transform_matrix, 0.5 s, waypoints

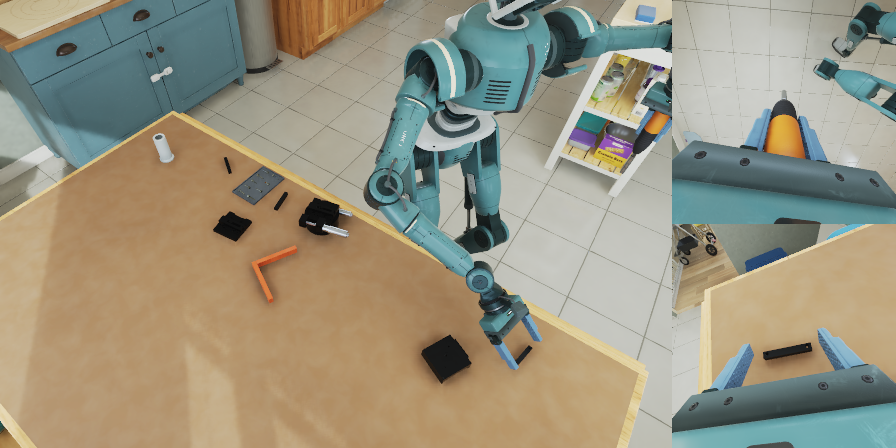R 639 -254 40, 76 25 -60, 31 -95 0, 91. L 350 290 294, 0 0 -100, -94 -34 0, 36. Base. Camera 840 -835 1019, -58 26 -77, 41 91 0
right matrix: 0.571 0.307 0.762 0.639 0.182 -0.952 0.248 -0.254 0.801 -0.003 -0.599 0.040; gripper: 0.091
left matrix: 0.345 -0.939 -0.001 0.350 -0.939 -0.345 0.001 0.290 -0.001 0.000 -1.000 0.294; gripper: 0.036
base: 0.000 0.000 0.000

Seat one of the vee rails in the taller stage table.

right matrix: 0.898 0.306 0.317 0.635 0.289 -0.952 0.102 -0.256 0.333 0.000 -0.943 0.039
left matrix: 0.345 -0.939 0.000 0.350 -0.939 -0.345 0.001 0.290 -0.001 0.000 -1.000 0.295; gripper: 0.026
